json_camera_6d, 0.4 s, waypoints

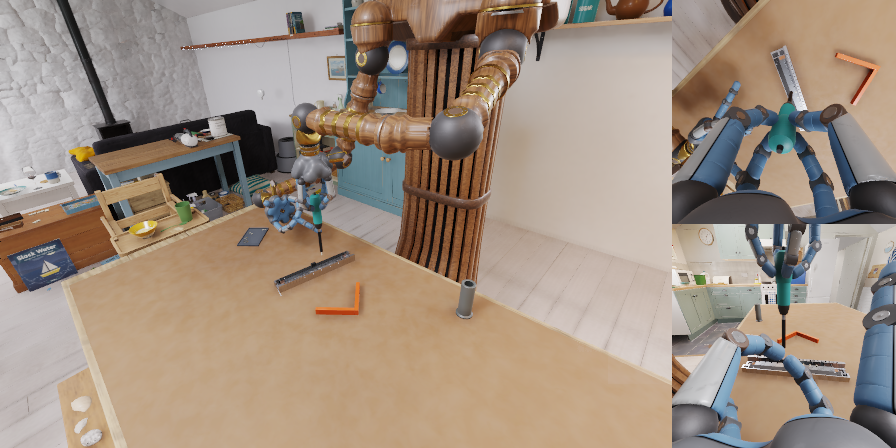R -146 -16 1233, 63 34 -70, -49 87 -2, 4, tips 0 -12 163, 143 0 160, 1 12 163, -141 0 162. L -65 -68 1079, 6 80 59, 83 29 -48, 28, tips 0 23 177, 23 -1 179, 0 -25 179, -25 -1 176. Base. Camera 737, -7 -87 -49
{"right": {"position": [-0.146, -0.016, 1.233], "rotation": [-0.603, -0.356, -0.714, -0.489, 0.872, -0.022], "gripper": 0.004, "thumb": [0.000, -0.012, 0.163], "index": [0.143, 0.000, 0.160], "middle": [0.001, 0.012, 0.163], "ring": [-0.141, 0.000, 0.162]}, "left": {"position": [-0.065, -0.068, 1.079], "rotation": [0.560, -0.520, 0.645, 0.826, 0.292, -0.482], "gripper": 0.028, "thumb": [0.000, 0.023, 0.177], "index": [0.023, -0.001, 0.179], "middle": [0.000, -0.025, 0.179], "ring": [-0.025, -0.001, 0.176]}, "base": [0.000, 0.000, 0.000]}

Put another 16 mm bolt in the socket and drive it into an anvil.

{"right": {"position": [-0.146, -0.016, 1.233], "rotation": [-0.601, -0.358, -0.715, -0.490, 0.872, -0.025], "gripper": 0.005, "thumb": [0.000, -0.012, 0.163], "index": [0.147, 0.000, 0.156], "middle": [0.001, 0.011, 0.163], "ring": [-0.146, 0.000, 0.158]}, "left": {"position": [-0.059, -0.043, 1.090], "rotation": [0.558, -0.521, 0.646, 0.827, 0.289, -0.482], "gripper": 0.013, "thumb": [0.005, -0.004, 0.160], "index": [-0.019, -0.002, 0.148], "middle": [-0.001, 0.020, 0.146], "ring": [0.016, -0.002, 0.145]}, "base": [0.000, 0.000, 0.000]}
